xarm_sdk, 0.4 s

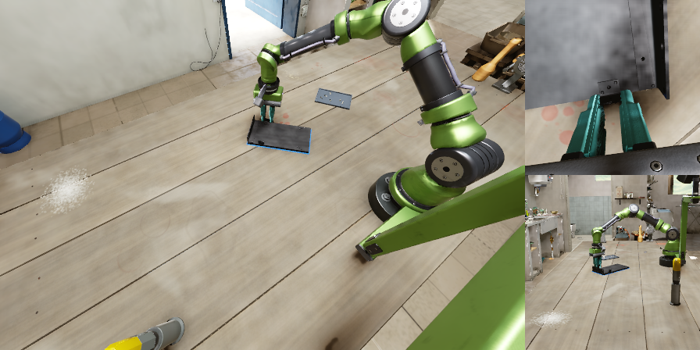R 502 135 25, 0 0 -100, 70 71 0, 20. Camera 37 463 531, 43 -28 -85, -55 -84 0
arm.set_servo_cartesian([502.3, 135.0, 25.1, 179.9, 0.2, 135.6])
arm.set_gripper_position(182)

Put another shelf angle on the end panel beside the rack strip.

arm.set_servo_cartesian([502.3, 135.0, 24.1, 179.9, 0.2, 135.6])
arm.set_gripper_position(318)
